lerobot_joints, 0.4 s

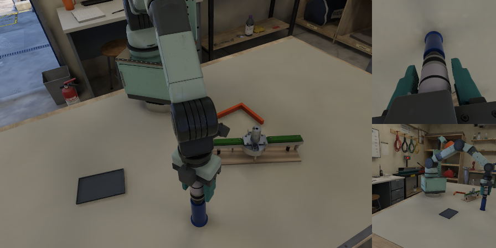R joints -37 56 -4 75 4 50 47, 487 308 151, 0 0 -100, -25 -97 0, 52. Camera 799 422 670, -68 -28 -68, -32 94 -7
{"j1.pos": -36.8, "j2.pos": 55.6, "j3.pos": -3.6, "j4.pos": 74.9, "j5.pos": 4.1, "j6.pos": 49.8, "j7.pos": 47.2, "grip.pos": 55}

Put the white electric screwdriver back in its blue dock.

{"j1.pos": -37.0, "j2.pos": 53.1, "j3.pos": -3.8, "j4.pos": 75.1, "j5.pos": 4.0, "j6.pos": 52.2, "j7.pos": 47.3, "grip.pos": 55}
